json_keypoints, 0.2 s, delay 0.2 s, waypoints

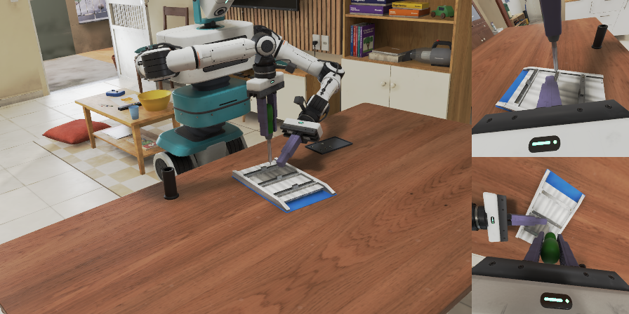R 463 -107 188, 1 0 -100, 21 -98 0, 35. L 476 -72 73, 19 -87 -46, -98 -21 0, 0. Base. Camera 1553 -1097 722, -73 57 -39, 64 77 -7
{"right": {"points": [462.3, -107.5, 308.4, 457.7, -80.3, 188.5, 469.2, -133.7, 188.3]}, "left": {"points": [453.4, 32.4, 128.3, 466.1, -73.7, 72.9, 485.6, -69.5, 72.9]}, "base": [0.0, 0.0, 0.000]}

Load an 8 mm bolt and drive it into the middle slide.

{"right": {"points": [466.7, -130.2, 293.4, 466.0, -120.2, 173.4, 470.2, -139.8, 173.4]}, "left": {"points": [456.3, 21.9, 116.3, 468.9, -83.8, 60.0, 488.5, -79.6, 60.1]}, "base": [-0.1, 0.0, 0.000]}
